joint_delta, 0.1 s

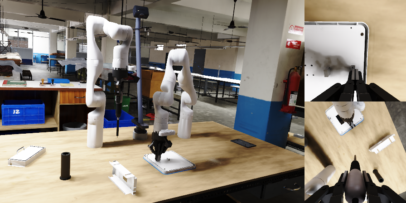R joints 8 -4 3 104 -1 80 54, 341 -299 344, 0 1 -100, 86 -50 -1, 34. L joints 53 49 5 84 -5 48 -49, 413 -91 43, 0 0 -100, 6 -100 0, 0. Camera 1456 -725 551, -86 47 -18, 47 88 8

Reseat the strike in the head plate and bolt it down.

R500500500498500502500466 L500503500501500497500500
